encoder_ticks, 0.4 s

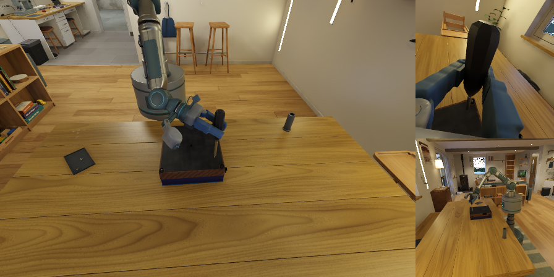R joints -11 46 97 111 53 36, 710 318 1028, 44 84 -31, 89 -46 -1, 31. Torso joints 208. Base. Camera 1224 226 1467, -74 7 -67, 7 100 2
1926,2575,3151,3312,2652,2458,31,208,0,0,2048

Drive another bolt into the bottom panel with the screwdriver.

1902,2598,3149,3390,2645,2428,0,208,0,0,2048
